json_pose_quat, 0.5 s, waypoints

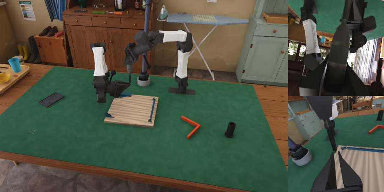R 273 -50 153, -40 89 -22, 91 41 -1, 12. L 270 -62 303, -2 -88 -48, 100 -1 -1, 35. Camera 1441 267 916, -80 -15 -58, -18 98 0
{"right": {"position": [0.273, -0.050, 0.153], "rotation": [0.525, -0.427, -0.655, -0.336], "gripper": 0.012}, "left": {"position": [0.270, -0.062, 0.303], "rotation": [0.354, 0.610, 0.607, -0.366], "gripper": 0.035}}

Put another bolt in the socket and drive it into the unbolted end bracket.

{"right": {"position": [0.287, -0.076, 0.153], "rotation": [0.523, -0.431, -0.655, -0.334]}, "left": {"rotation": [0.354, 0.611, 0.607, -0.366], "gripper": 0.025}}
